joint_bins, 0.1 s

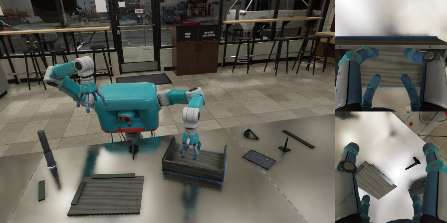R joints 143 51 -88 79 134 -106 -28, 422 -121 327, 0 0 -100, 0 100 0, 126, tips 0 -73 123, 72 0 123, 0 72 123, -72 0 123. L joints 111 61 -93 57 -69 95 -46, 606 374 127, -1 0 -100, 44 -90 0, 60, tips 0 37 123, 37 0 123, 0 -37 123, -37 0 123. Torso joints 229. Base. Camera 1465 257 793, -89 1 -45, 3 100 -3

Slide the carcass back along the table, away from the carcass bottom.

128 128 128 128 128 128 128 255 128 128 128 128 128 128 128 128 128 128 128 128 128 124 128 118 128 130 123 122 128 128 128 128 128 128 128 128 128 128 128 128 128 128 128 128
